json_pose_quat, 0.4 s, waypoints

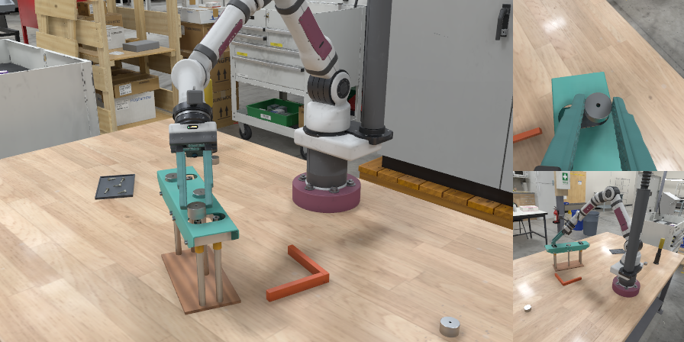R 510 156 207, 42 56 -71, 80 -60 -1, 30. Camera 1021 874 600, -62 -69 -36, -74 67 -2
{"arm": {"position": [0.510, 0.156, 0.207], "rotation": [0.172, -0.828, -0.411, -0.339], "gripper": 0.030}}

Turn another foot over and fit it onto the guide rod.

{"arm": {"position": [0.510, 0.156, 0.201], "rotation": [0.174, -0.830, -0.409, -0.338], "gripper": 0.000}}
